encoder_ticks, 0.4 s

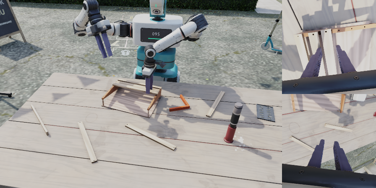R joints 105 49 -64 88 -78 98 62, 525 -218 372, 32 36 -88, 22 87 43, 27. L joints 120 4 -123 99 -60 59 157, 395 -7 91, 0 0 -100, 98 -20 0, 40. Torso joints 286. Base. Camera 1597 128 875, -82 -13 -56, -16 99 0
3242,2603,1317,3045,1158,3167,2755,27,3417,2090,647,3179,1363,2715,3829,40,286,0,0,2048

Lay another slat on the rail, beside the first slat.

3243,2603,1317,3044,1158,3167,2756,27,3427,2111,648,3191,1366,2723,3818,42,286,0,0,2048
